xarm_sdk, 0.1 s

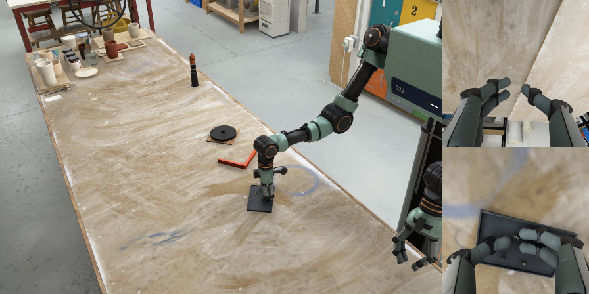R 548 -256 4, 0 0 -100, 33 94 0, 12, tips 0 -15 129, 12 14 131, -12 13 130. L 500 360 226, 36 10 -93, -18 98 4, 17, tips 0 18 146, 12 -16 146, -12 -16 146. Base. Camera 1215 802 1108, -35 -75 -57, -89 46 -6
right.set_servo_cartesian([548.4, -256.3, 4.1, -179.9, 0.1, 160.5])
right.set_gripper_position(79)
right.move_thumb(0.0, -15.1, 129.4)
right.move_index(11.5, 13.9, 130.7)
right.move_middle(-11.5, 13.5, 130.2)
left.set_servo_cartesian([500.2, 360.2, 225.9, 177.7, 21.6, -170.3])
left.set_gripper_position(115)
left.move_thumb(0.0, 18.1, 145.9)
left.move_index(11.5, -16.0, 146.2)
left.move_middle(-11.5, -16.1, 146.4)
base.move(0.0, 0.0, 0.0)

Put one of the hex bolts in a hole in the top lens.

right.set_servo_cartesian([548.1, -256.1, 1.5, -179.9, 0.1, 160.5])
right.set_gripper_position(81)
right.move_thumb(0.0, -15.4, 129.5)
right.move_index(11.5, 13.9, 130.2)
right.move_middle(-11.5, 13.7, 130.3)
left.set_servo_cartesian([500.2, 360.1, 225.9, 177.6, 21.6, -170.3])
left.move_thumb(0.0, 17.8, 145.8)
left.move_index(11.5, -15.2, 146.1)
left.move_middle(-11.5, -16.2, 146.3)
base.move(0.1, -0.2, 0.0)
